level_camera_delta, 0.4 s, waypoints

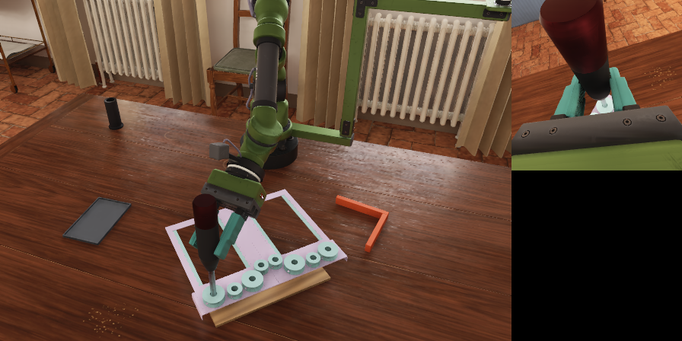R -84 516 511, -42 51 -75, -88 -1 48, 38. Camera 1478, -1 58 81, 100 1 0

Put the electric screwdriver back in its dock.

R499497498500496500490
